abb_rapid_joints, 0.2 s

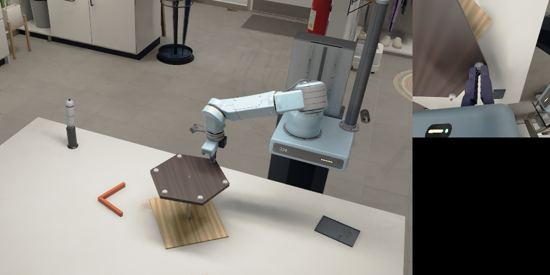R joints -13 63 -74 107 42 81 162, 477 -259 219, -3 0 -100, -100 1 3, 6. Torso joints 589. Base. Camera 1855 178 1266, -79 -27 -56, -36 93 6
MoveAbsJ [-12.6,62.6,-73.7,106.8,41.7,81.0,162.3], vmax, fine, tool0;
g_MoveTo 5.9;
Set_torso [588.7];
Set_base [0.0,0.0,0.0];

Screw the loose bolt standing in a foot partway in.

MoveAbsJ [-12.5,62.8,-73.5,106.8,42.1,80.8,162.1], vmax, fine, tool0;
g_MoveTo 0.0;
